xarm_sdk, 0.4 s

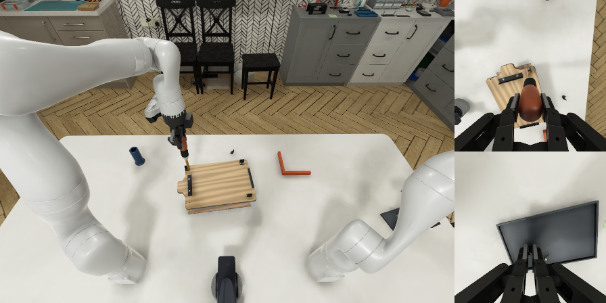R 207 -685 789, 0 1 -100, 4 -100 -1, 6. L 420 160 1033, 1 -1 -100, 99 -15 1, 34. Camera -84 -1 1581, 63 -1 -77, -1 -100 0
right.set_servo_cartesian([206.6, -685.5, 788.5, -179.6, -0.1, 2.4])
right.set_gripper_position(56)
left.set_servo_cartesian([419.7, 160.0, 1032.9, 179.5, 0.4, 81.3])
left.set_gripper_position(341)

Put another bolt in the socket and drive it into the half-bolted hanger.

right.set_servo_cartesian([206.5, -685.4, 788.5, -179.6, -0.2, 2.4])
right.set_gripper_position(180)
left.set_servo_cartesian([419.8, 160.2, 1033.7, 179.5, 0.1, 81.3])
left.set_gripper_position(3)
